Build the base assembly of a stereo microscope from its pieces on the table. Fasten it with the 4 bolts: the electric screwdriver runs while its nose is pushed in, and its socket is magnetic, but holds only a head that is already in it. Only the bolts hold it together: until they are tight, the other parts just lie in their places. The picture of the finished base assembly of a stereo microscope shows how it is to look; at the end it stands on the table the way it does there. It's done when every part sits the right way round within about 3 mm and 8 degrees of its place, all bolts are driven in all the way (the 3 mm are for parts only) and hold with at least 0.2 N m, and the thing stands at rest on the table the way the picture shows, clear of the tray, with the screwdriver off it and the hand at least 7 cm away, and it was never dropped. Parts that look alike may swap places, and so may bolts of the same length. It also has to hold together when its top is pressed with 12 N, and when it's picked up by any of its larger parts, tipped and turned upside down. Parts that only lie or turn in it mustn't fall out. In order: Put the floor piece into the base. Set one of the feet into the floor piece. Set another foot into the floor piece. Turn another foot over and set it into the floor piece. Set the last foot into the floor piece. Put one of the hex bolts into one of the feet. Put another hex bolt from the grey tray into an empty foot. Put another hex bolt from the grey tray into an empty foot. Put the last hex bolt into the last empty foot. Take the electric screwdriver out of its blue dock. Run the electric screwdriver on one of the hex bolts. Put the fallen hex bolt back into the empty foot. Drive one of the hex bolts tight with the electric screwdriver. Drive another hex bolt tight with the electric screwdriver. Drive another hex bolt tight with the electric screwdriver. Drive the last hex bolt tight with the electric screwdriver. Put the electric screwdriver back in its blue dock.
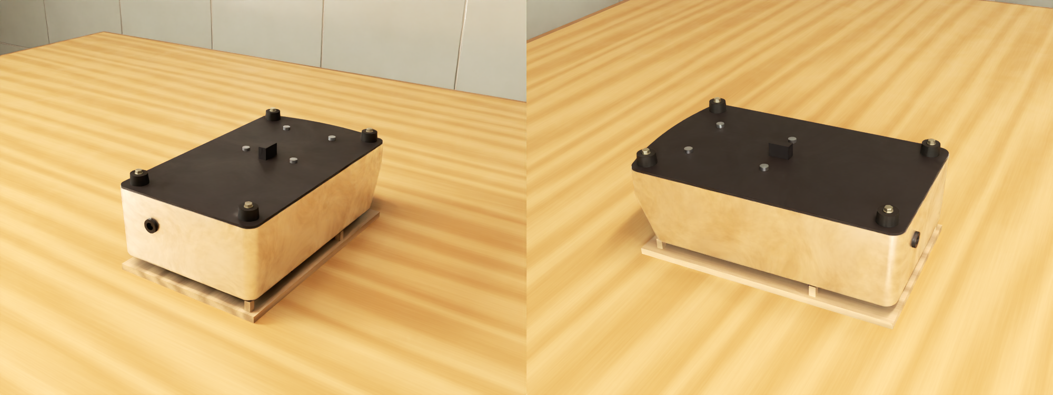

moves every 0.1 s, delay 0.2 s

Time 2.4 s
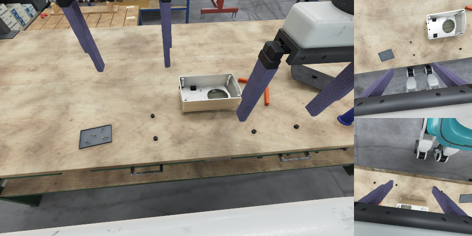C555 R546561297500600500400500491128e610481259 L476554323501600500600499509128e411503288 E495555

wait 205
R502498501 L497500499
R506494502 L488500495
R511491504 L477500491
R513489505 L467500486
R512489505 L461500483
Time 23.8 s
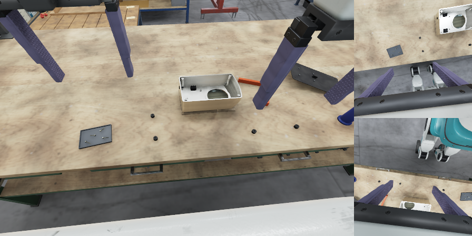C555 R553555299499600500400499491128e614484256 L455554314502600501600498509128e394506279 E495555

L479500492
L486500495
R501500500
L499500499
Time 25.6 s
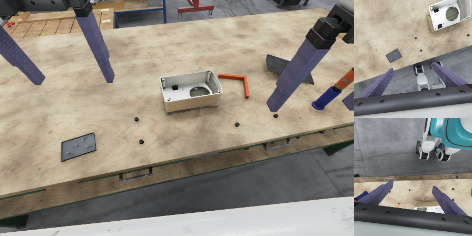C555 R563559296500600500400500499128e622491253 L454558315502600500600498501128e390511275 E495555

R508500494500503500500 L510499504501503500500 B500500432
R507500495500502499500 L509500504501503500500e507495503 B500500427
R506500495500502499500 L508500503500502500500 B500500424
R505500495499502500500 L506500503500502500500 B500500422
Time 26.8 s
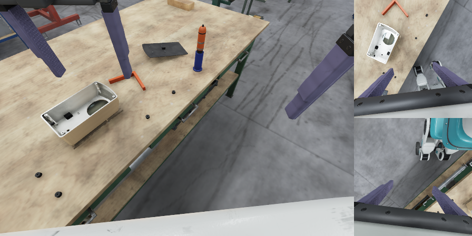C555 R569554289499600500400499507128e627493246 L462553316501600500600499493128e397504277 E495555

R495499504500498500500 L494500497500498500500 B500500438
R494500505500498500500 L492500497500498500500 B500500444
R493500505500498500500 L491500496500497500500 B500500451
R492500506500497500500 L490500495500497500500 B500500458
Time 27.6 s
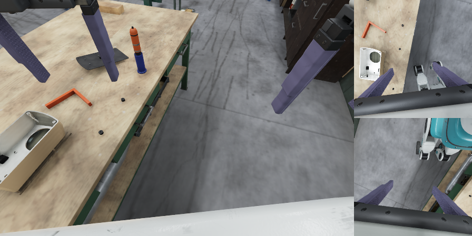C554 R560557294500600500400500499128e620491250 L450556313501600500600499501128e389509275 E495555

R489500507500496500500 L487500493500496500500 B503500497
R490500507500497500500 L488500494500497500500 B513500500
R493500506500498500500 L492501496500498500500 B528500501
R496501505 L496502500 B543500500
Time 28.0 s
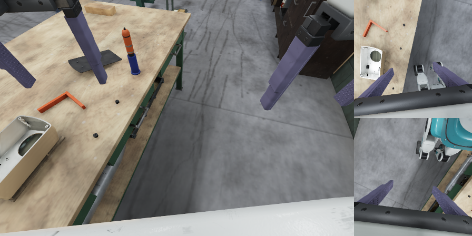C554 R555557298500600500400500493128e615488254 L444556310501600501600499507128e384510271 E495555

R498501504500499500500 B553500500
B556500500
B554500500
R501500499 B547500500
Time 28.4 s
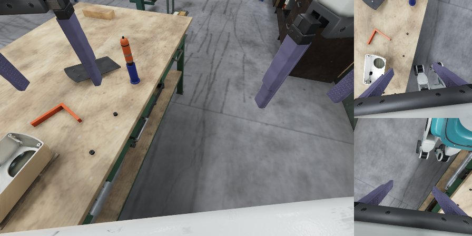C555 R555554302500600500400500491128e616483254 L445553313501600501600499508128e385508270 E495555

B537500500
B522500500
B508500501
R499499498 L499498496501499500500 B499500505
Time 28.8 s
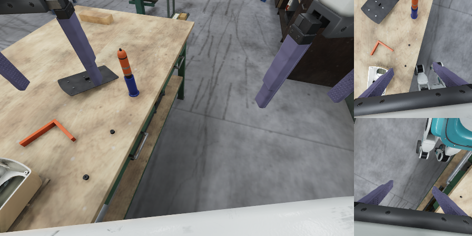C555 R555555299500600500400500492128e615483252 L445554310501600500600499507128e384508270 E495555

R496499500500499500500 L496499496501498500500 B498500512
R493500504500498500500 L492500496500498500500 B499500521
R490500507500497500500 L489501495499497500500 B500500529
R489500506500496500500 L489500493500496500500 B501500536
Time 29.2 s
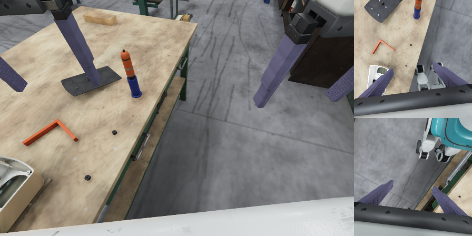C555 R552555299500600500401500488128e613483255 L441554307501600501599499512128e382508268 E495555

R490500505500497500500 L489499492500497500500 B501500542
R491500506500497500500 L490500493500497500500 B501500549
R490500505500497500500 L491500493500497500500 B500500556
R490500504500497501500 L491500493500497500500e493499490 B500500561
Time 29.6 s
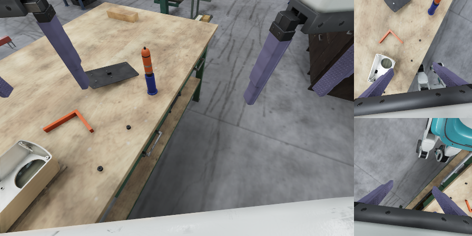C555 R548551299500600500401500483128e610477255 L437550300501600501599499517128e380506261 E495555

R491500504500497501500 L491500493500497500500 B500500566
R493500504501497500500 L493500494500498500500 B500500570
R494500503 L493500495499498500500 B500500574
R494500502500498500500 L494500495500498500500 B500500577
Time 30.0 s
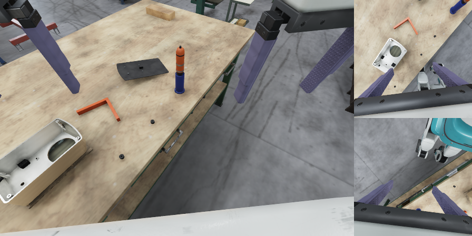C555 R537557302500600500403499478128e601481259 L426556297501600501598499522128e370512258 E495555

R495500502 L495500496500498500500 B500500580
R496500502500499500500 L496500497 B500500581
R497500502 L497499498500499500500 B500500582
R498500501 B500500582
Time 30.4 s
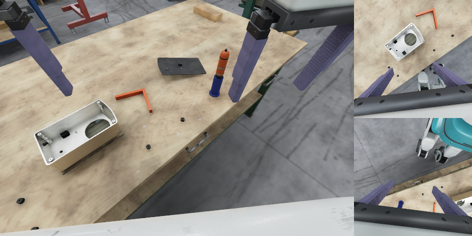C555 R545557306500600500403500474128e609480264 L434556297501600501597499526128e380513257 E495555

B500500581
B500500579
R502500499 L501500501 B500500577
R503500498 L503500502500501500500 B500500574
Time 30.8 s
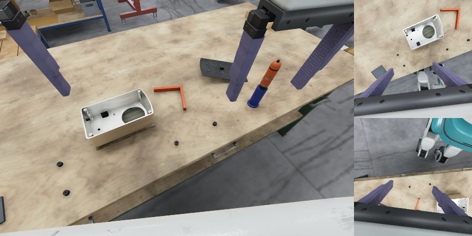C555 R539556307500600500403500474128e603479264 L428555298501600501597498526128e373513257 E495555

R504500498500501500500 L504500503 B500500570
R505500498500502500500 L504500503500502500500 B500500566
R506500498 L505501504 B500500561
R506500497501502501500 L507500505500502500500 B500500555
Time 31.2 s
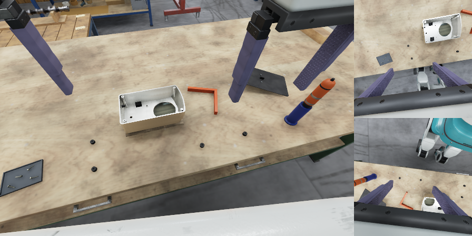C554 R542551301500600499403500476128e605474259 L431550294502600501597498524128e376507253 E495555

R507500497500503500500 L508500505499502501500 B500500549
R509500496500503500500 L508500506500503500500 B500500543
R509500496500503500500 L508500507500503500500 B500500535
R509500495500503500500 L509500506500503500500 B500500528
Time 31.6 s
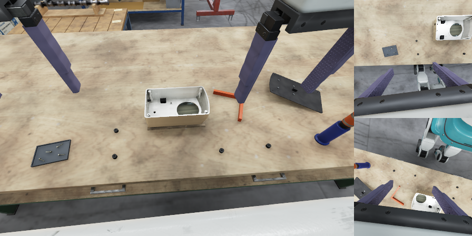C555 R544560303500600500402500479128e607485261 L433560299501600500598499521128e377516258 E495555

R510500494500503500500 L511500507500503500500 B500500520
R510500494500503500500 L511500507500503500500 B500500513
R510500494500503500500 L511500507500504500500
R510500494500503500500 L510500507500503500500
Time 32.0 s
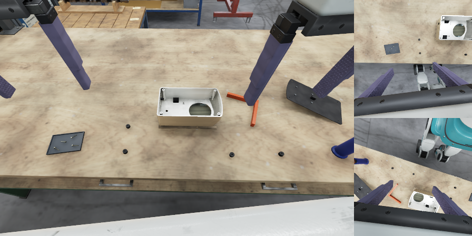C554 R550555302500600500401500486128e610481259 L439555306502600500599498514128e379510266 E495555

R508500495500503500500 L509500506500502500500
R505500498 L505500503
L501500501501501500500
L500500501
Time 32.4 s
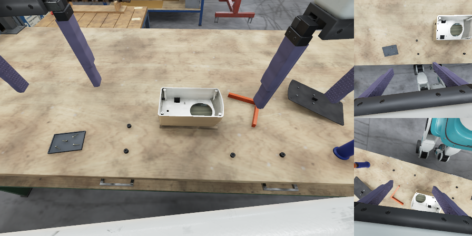C554 R553556300499600500401499489128e614484257 L443555308501600500599499511128e383509268 E495555

R500500499
hold
R500500500
hold
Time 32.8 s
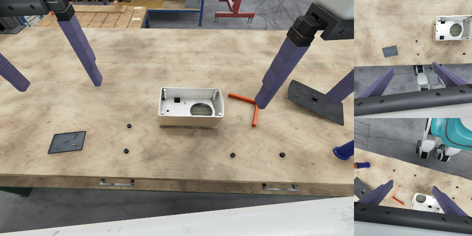C554 R554556300500600500401500489128e615484257 L443555309501600501599499510128e383509268 E495555

R500500500
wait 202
R502499502501502500500
R505497504501505501500
R508496506502509501500
R511494509503512501500e504501490
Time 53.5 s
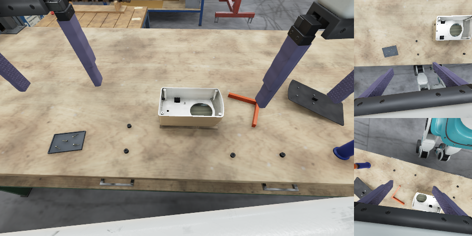C554 R554555300500600501400500492128e615484256 L443555308501600501599499510128e383509268 E495555

R513493510503514502500
R516492512504517503500e507503486
R521491513504520503500
R524490514505522504500
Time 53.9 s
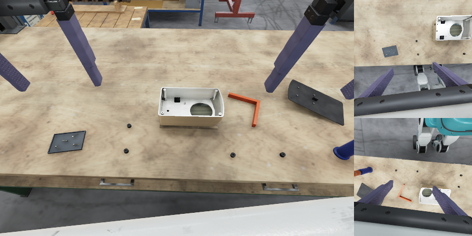C554 R559552304497600505401496511128e618485253 L443555308501600501599499510128e383509268 E495555

R526490514505524505500e510508482
R529489514504527506500
R531490513504529507500e510511481
R533492513504530508500
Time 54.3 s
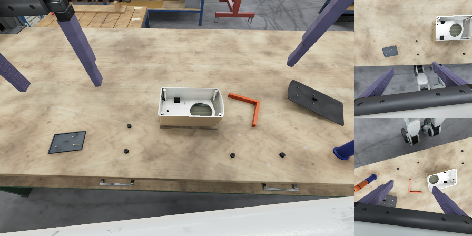C554 R570548311493599514411487544128e622489245 L443555308501600501599499510128e383509268 E495555

R535493512504531509500e511516482
R537495511503532510500
R537498510502533511500
R536501509501533513500
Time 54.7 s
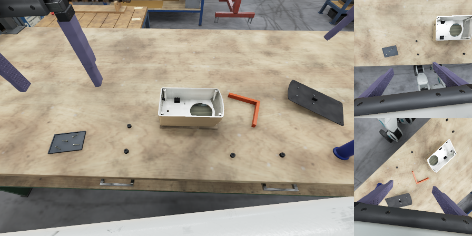C554 R585545316487596524444473578128e628496237 L443555308501600501599498510128e383510268 E495555

R535504508500533514500e510524489
R534508508498533514500e509526493
R531512509497532515500e508527497
R528515510496531515500e508527500
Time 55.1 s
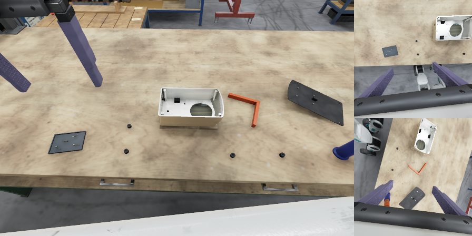C554 R600546320481593532495466594128e633507231 L443555308501600501599498510128e383510268 E495555

R524517511495531515500e507526504
R520519512494530515500e506526507
R516520513493528514500e504525511
R512520515492527513500e503522514
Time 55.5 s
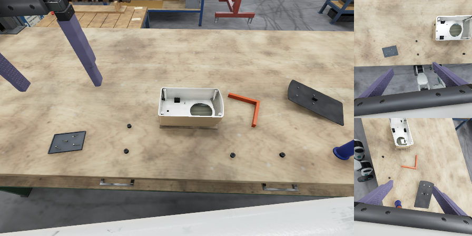C554 R612553325475590536547478586128e636518231 L443555308501600501599498510128e383509268 E495555

R509520516492526512500e502520517
R506518518492524511500
R504518517491523510500
R503515518491523508500
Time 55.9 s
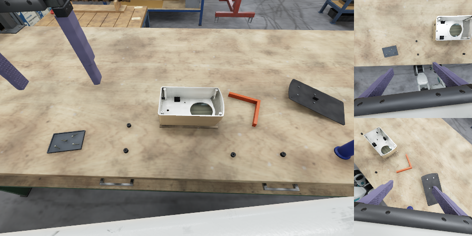C554 R617560332472589536579501561128e637527237 L443554308501600501599498510128e383509268 E495555

R502512518492522506500e498507520
R502509518492521505500e497502519
R503507517493521504500e497498518
R503505516494520502500e496496517 Le500502500
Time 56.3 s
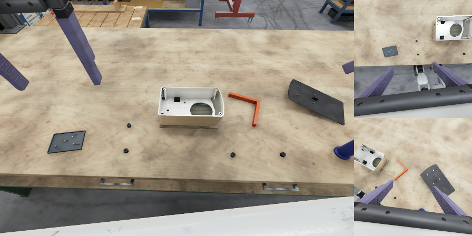C554 R618566340473590533594518529128e637532246 L443554308501600501599499510128e383509268 E495555

R504502515494519501500
R507495517494522500500e495490520
R509492517494522499500e494485518 Le501500499
R508495513496518498500
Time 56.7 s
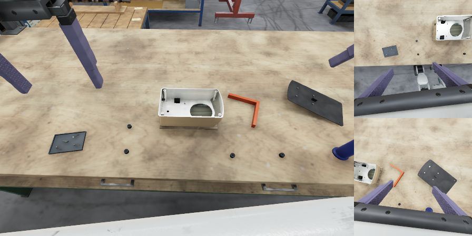C554 R619570347478592531597523502128e635534253 L443556309501600501599499510128e383510268 E495555

R511491510497518498500e495488511
R510489509498515498500
R509493507499513498500e497490506
R508494506499511498500
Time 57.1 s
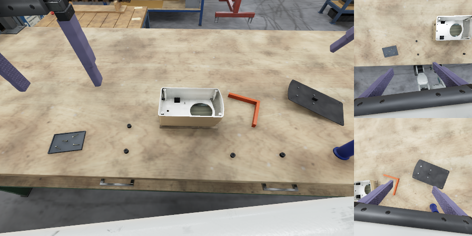C554 R623566352489595530594520473128e633528260 L443555308501600501599499510128e383510268 E495555

R508493504500510498500
R507494503500508498500e498493502
R505495503500506498500
R504496502500505499500
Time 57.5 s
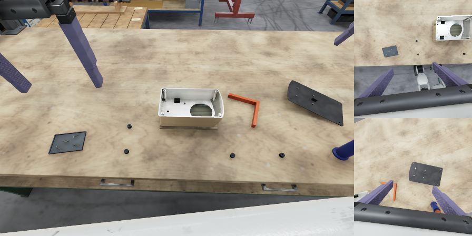C554 R627564355497595530589517457128e632525263 L443556308501600501599499510128e383510268 E495555

R502498501
R501499500
hold
hold
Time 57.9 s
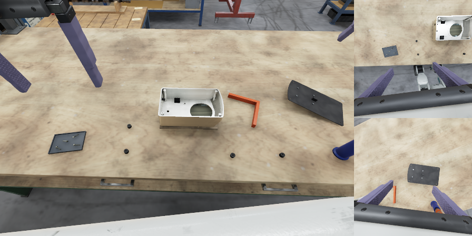C554 R628562356499595530586516452128e631523264 L443555308501600501599499510128e383510268 E495555

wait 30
R502504501500500500460
R505512503500500500460
R509523506500501500460
R513533508500501500460
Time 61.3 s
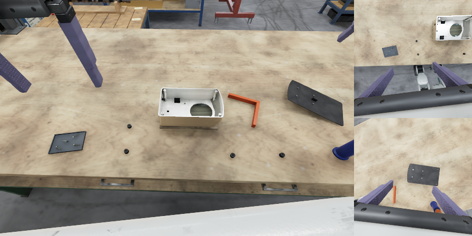C554 R629564356499595530587516453128e631523264 L443555308501600501599499510128e383510268 E495555

R515541510500500500460
R517544510501500500460
R517545511
R517545511e496505510
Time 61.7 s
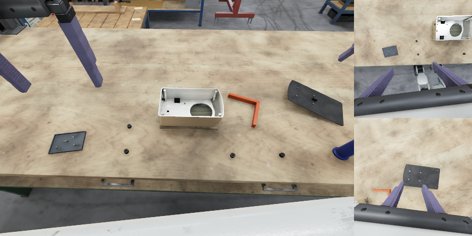C554 R634579360499595530586516452049e631526265 L443555309501600501599499510128e383510268 E495555

R516545512
R516543512
R514542510500500499500
R511537509
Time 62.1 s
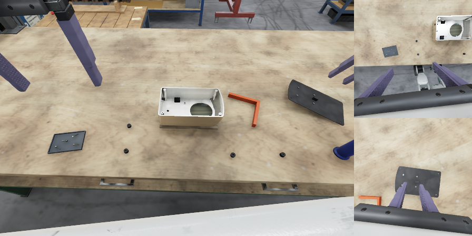C554 R642598365499595530586516452040e629529269 L443555308501600501599499510128e383510268 E495555

R507531508
R504527505
R501522503
R500514502
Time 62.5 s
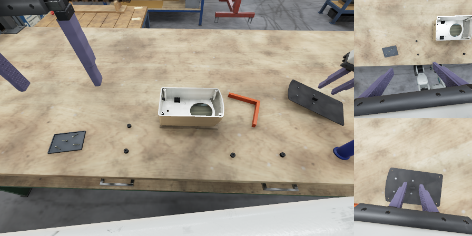C554 R646614368500595530586515452040e625534277 L443555308501600501599499510128e383510268 E495555

R498508502
R499504501
R500502500
hold
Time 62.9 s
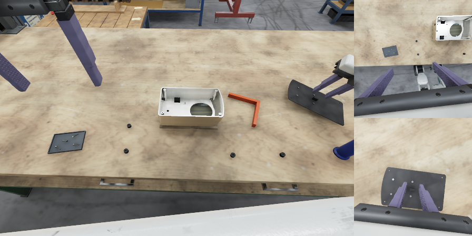C554 R646620369500595530586515452040e624537279 L443555308501600501599499510128e383510268 E495555

hold
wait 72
R499502499500500500494
R497505497501499500500
R497508496502498501500
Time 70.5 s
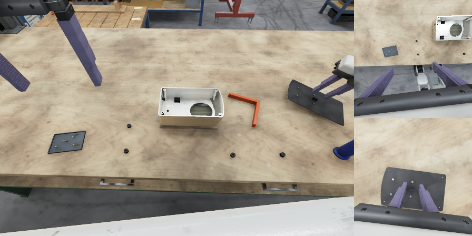C554 R646620369500595530586515452040e624538279 L443555308501600501599499510128e383510268 E495555

R497508498501499501504
R498507499
R498506500
R499505500
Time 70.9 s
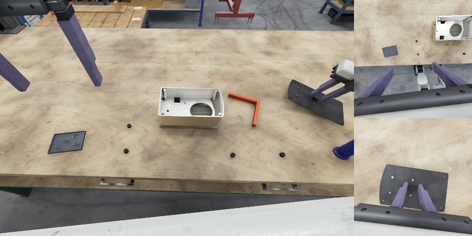C554 R644624368499595532587517453034e625538277 L443555309501600501599499510128e383510268 E495555

hold
R500501501
R500501501500500500466
hold
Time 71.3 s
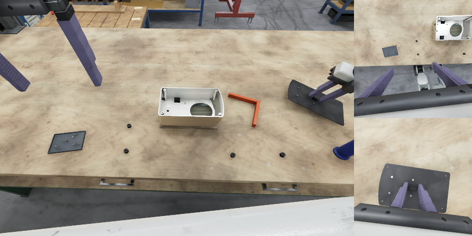C554 R644625368499595532587517453034e625539277 L443555308501600501599499510128e383510268 E495555

hold
hold
hold
hold
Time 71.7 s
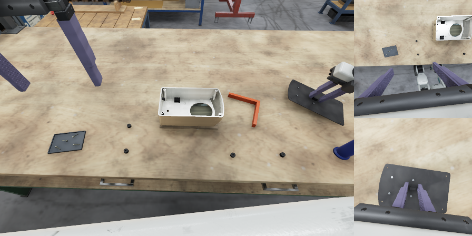C554 R644625368499595532587517453020e624539278 L443555308501600501599499510128e383510268 E495555

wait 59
R500497499
R500488499
R498477500501498499500
R492469500500494498500
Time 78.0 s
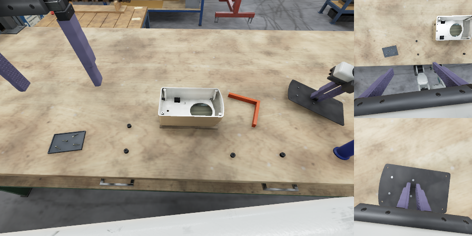C554 R644625368499595531587516453018e624539278 L443555309501600501599499510128e383510268 E495555

R485469498498489497500
R475473498497481495500
R466479497496474493500
R461483496496470492500e499489501
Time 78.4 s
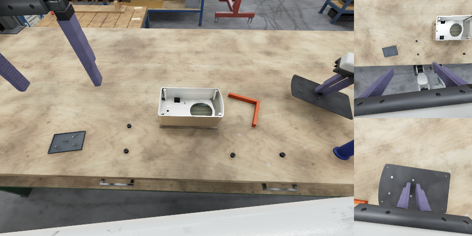C554 R641615367500595530591513461018e626535275 L443555309501600501599499510128e383509268 E495555

R459485495495468493500
R459486495495468493500
R459487495495468494500
R459487494495468495500
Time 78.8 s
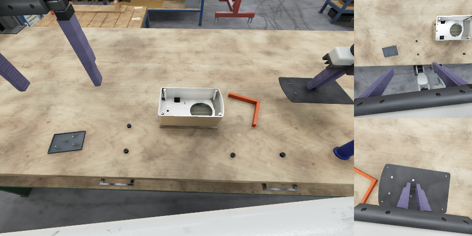C554 R625607365499597523600500504018e626530275 L443555308501600501599499510128e383509268 E495555

R459487494495468495500
R459487495495468495500
R458488495494467496500e487490516
R457490494494467497500
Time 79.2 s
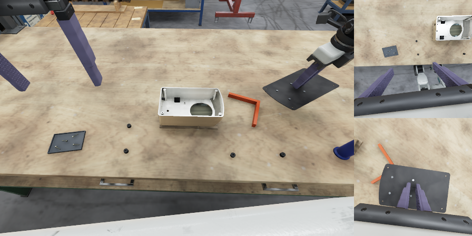C554 R607602362499599515585493552018e623528279 L443555308501600501599499510128e383509268 E495555

R458491494495468497500
R458492494495468498500
R458493494495467499500
R459494494495467500500
